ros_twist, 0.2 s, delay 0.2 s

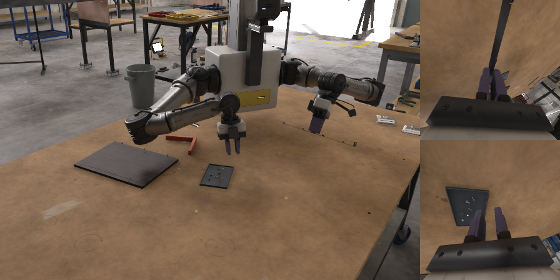R 423 -238 82, 18 4 -98, 25 96 9, 21. L 519 34 163, 22 -43 -88, 58 -67 47, 7. Base. Camera 1528 -790 705, -83 35 -43, 38 93 2

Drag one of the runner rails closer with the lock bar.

right_twist: {linear: {x: 0.004, y: 0.085, z: 0.100}, angular: {x: 0.77, y: 0.65, z: -0.88}}
right_gripper: {position: 0.032}
left_twist: {linear: {x: -0.023, y: 0.026, z: -0.013}, angular: {x: -0.23, y: 0.88, z: 0.99}}
left_gripper: {position: 0.000}
cmd_vel: {linear: {x: 0.000, y: 0.000}, angular: {z: 0.00}}
